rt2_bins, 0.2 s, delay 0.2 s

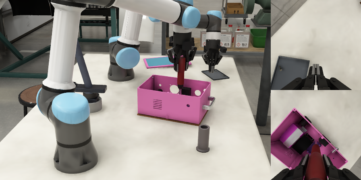R 398 45 202, -1 0 -100, 87 49 -1, 37. L 551 419 69, -1 -29 -96, -79 -58 18, 2. Camera 427 -1422 690, -14 91 -38, 99 15 -2

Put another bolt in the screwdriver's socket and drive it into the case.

0 128 128 128 128 128 128 173 121 116 131 127 148 149 255
